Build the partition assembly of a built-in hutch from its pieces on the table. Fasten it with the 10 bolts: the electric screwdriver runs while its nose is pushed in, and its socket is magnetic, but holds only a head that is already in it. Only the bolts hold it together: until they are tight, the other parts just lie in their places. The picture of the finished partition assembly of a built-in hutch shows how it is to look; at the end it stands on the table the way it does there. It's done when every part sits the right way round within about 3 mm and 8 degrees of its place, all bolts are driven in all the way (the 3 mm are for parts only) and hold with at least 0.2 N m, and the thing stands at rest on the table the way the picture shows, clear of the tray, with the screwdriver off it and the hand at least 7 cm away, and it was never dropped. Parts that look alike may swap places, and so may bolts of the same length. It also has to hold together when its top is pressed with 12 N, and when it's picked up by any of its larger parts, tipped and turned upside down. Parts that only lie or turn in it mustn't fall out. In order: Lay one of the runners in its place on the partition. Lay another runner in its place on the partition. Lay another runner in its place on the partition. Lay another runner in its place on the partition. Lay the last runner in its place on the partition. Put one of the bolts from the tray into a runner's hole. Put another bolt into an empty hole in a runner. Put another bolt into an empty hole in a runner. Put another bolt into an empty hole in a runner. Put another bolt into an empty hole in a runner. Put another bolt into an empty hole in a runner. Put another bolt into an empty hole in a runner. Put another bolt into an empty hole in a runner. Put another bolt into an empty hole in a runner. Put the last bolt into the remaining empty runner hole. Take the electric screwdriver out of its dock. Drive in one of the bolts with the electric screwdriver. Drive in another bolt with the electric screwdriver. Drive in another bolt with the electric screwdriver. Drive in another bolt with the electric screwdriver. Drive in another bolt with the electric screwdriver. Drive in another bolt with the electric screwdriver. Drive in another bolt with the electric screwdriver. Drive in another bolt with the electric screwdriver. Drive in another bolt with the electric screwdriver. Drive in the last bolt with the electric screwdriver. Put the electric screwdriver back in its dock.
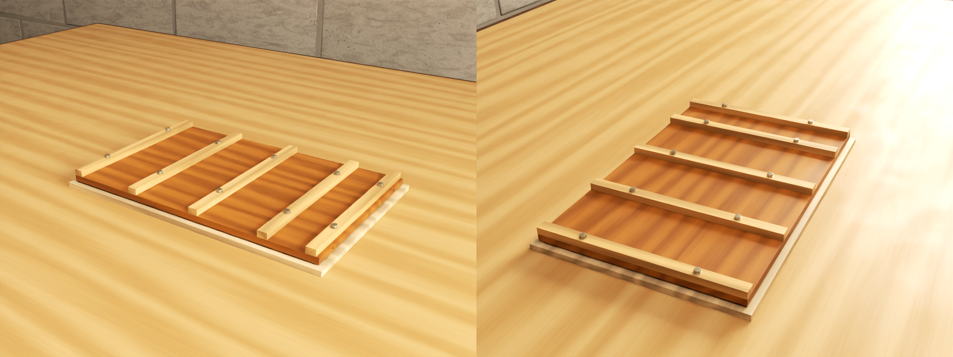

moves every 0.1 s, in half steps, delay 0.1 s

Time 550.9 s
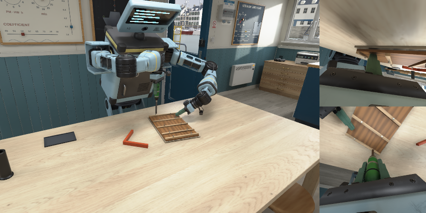C521 R495596549500600499456499410029e458542482 L528634552424564515481501402000e591566611

R498500499
R496502500
R497504501
hold
R500502500
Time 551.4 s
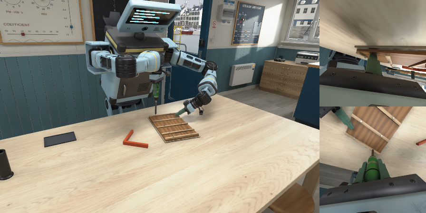C521 R494597549500600499456499410029e458542481 L528634552424564515481501402000e591566611

R500502500
hold
R503500499
R504500500
R504500502
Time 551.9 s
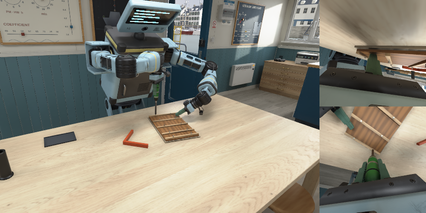C521 R494597550500600499456499410029e458543481 L528634552424564515481501402000e591566611

R501500503
R496500503
R496498500
R496498498
R497498496
